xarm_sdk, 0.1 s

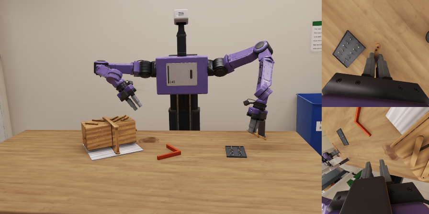R 450 -232 977, 4 59 -81, -14 -80 -59, 23. L 469 391 843, 8 -25 -96, -50 83 -26, 11. Base. Camera 2032 111 1324, -97 -13 -21, -12 99 -4
right.set_servo_cartesian([449.8, -232.3, 977.1, -143.8, 2.9, -7.7])
right.set_gripper_position(211)
left.set_servo_cartesian([469.3, 390.6, 842.7, -165.1, -3.7, -149.9])
left.set_gripper_position(96)
base.move(0.0, 0.0, 0.0)

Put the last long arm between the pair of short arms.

right.set_servo_cartesian([455.2, -173.2, 999.5, -121.9, 2.5, -4.2])
left.set_servo_cartesian([462.5, 322.7, 875.6, -152.0, -6.2, -155.5])
left.set_gripper_position(0)
